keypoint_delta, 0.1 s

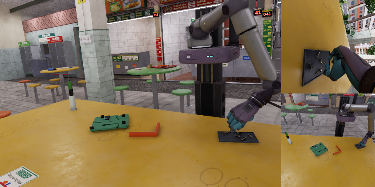R 366 391 873, -29 86 43, -81 2 -58, 7, tips 18 31 107, 18 63 107, 6 44 74, -9 40 66, -21 40 59. Base. Camera 421, -2 22 98, 100 8 0

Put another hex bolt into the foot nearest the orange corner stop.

R515519480478468533478469533t500500499i500500500m500500500r500500500l500500500 B500500500
